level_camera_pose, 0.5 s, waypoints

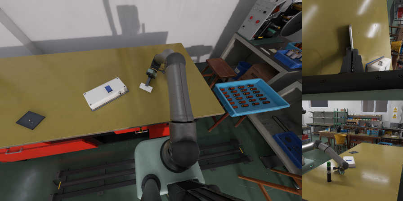R -34 616 563, -41 59 -70, -29 -81 -51, 2. Base. Camera 644, 0 83 55, 100 0 0
R492654391459559430471419449002 B500500500

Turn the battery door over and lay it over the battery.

R496624389450570450503443418000
